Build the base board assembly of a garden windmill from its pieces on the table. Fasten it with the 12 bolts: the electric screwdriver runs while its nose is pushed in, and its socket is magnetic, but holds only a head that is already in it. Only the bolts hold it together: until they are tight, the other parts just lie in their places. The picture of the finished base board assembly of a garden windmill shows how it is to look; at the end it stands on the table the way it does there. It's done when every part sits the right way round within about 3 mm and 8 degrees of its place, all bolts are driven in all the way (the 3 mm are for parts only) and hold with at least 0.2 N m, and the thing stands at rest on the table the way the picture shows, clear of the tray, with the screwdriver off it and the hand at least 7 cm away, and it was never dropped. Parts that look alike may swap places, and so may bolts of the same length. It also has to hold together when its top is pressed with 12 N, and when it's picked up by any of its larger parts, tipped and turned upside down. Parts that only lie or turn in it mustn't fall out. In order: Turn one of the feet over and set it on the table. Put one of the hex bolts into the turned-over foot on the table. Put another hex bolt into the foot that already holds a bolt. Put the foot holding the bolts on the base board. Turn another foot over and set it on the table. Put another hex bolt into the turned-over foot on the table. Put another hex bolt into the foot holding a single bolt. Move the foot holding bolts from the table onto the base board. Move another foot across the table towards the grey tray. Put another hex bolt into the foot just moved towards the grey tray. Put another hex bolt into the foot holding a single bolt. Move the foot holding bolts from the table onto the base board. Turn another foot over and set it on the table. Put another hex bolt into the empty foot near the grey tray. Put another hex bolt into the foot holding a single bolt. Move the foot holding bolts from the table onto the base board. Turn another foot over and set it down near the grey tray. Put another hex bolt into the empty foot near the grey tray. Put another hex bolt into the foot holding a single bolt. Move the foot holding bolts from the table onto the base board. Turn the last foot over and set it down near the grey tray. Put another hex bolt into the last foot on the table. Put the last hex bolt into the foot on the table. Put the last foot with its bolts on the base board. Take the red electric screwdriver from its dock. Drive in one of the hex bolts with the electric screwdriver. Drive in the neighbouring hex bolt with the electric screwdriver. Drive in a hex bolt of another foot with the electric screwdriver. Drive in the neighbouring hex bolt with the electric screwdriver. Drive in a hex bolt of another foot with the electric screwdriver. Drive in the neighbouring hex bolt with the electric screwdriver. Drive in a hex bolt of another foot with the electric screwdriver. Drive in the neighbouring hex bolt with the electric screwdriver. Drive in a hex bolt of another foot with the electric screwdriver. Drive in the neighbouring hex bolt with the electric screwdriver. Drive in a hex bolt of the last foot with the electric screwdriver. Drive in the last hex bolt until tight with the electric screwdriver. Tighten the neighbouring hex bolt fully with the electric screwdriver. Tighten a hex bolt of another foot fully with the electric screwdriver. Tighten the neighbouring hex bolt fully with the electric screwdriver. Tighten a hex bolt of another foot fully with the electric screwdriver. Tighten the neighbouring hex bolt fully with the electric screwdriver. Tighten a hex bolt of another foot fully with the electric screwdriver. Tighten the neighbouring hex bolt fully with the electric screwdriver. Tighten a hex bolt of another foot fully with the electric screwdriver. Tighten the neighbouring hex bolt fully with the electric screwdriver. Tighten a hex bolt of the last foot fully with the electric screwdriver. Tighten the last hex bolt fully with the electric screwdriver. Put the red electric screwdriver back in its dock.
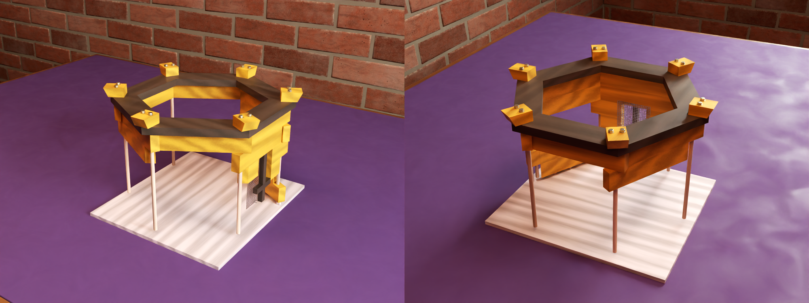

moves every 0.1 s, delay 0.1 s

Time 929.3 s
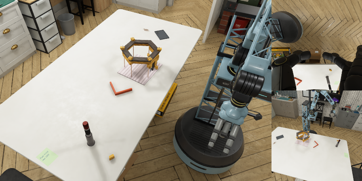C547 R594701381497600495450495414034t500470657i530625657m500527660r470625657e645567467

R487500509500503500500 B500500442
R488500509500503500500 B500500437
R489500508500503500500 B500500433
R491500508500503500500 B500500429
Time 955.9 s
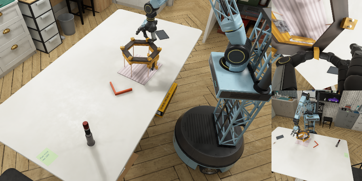C547 R526734605496600508445491583011t500480658i530610668m500515660r470613666e591585543

R500501500
hold
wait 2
Rt500501499m500498499r500502499
Rt500501500m500499500r500501500
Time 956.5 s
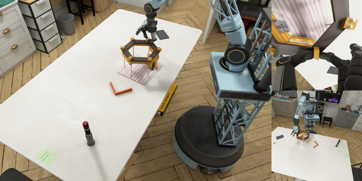C547 R526734605496600508445491583011t500480658i530610668m500515660r470613666e591585543

Rt500499500m500501500
hold
Rt500498500m500501500
Rm500501500
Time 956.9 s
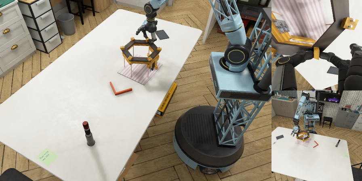C547 R526734605496600508445491583013t500479658i530610668m500516660r470613667e591585543

Rt500495500m500505500
Ri500507495m500507500r500506495
Rt500497500i500510493r500507495
Ri500510493r500509492
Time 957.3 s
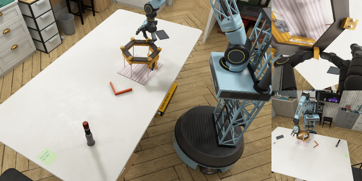C547 R526734605496600508445491583022t500475658i530613666m500521660r470614666e591585543

Ri500508494r500509493
Ri500505496
Rr500504497
Ri500502498
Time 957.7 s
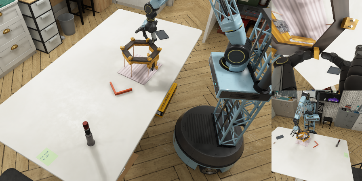C547 R526734605496600508445491583025t500475658i530623658m500523660r470624657e591585543

Rr500501499
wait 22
R500498500500499500500t500499500m500501500
R500492500500495500500
R500486500500490500500
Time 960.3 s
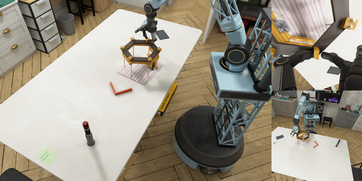C547 R526734605496600508444491582025t500475658i530624657m500523660r470625657e591585543

R501481500500481500500
R501478500500474500500
R500478500499471500500
R500480501499470500500
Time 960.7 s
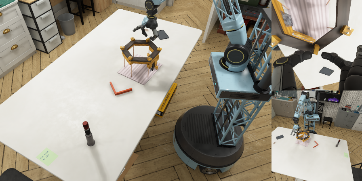C547 R526727604494600507425491566027t500474658i530624657m500524661r470625657e597582544

R501483501499469500500
R501483500500469500500
R501483499500469500500
R500484499499469499500e514497510
